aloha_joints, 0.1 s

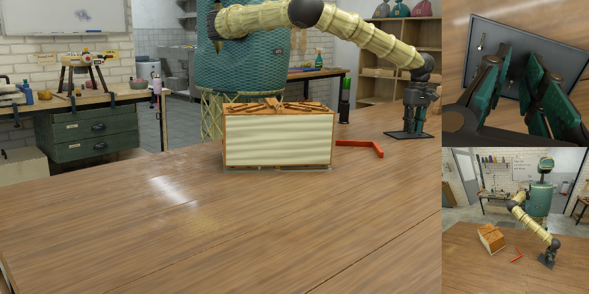R joints 96 5 63 79 101 66 95, 784 161 33, 1 -1 -100, -42 -91 0, 22. Torso joints 624. Base. Camera 1552 -1230 387, -79 54 -29, 56 83 -1
[1.680, 0.092, 1.105, 1.371, 1.764, 1.154, 1.653, 0.19, 0.624, 0.000, 0.000, 0.000]

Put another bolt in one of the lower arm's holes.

[1.680, 0.092, 1.105, 1.371, 1.764, 1.154, 1.653, 0.10, 0.624, 0.000, 0.000, 0.000]
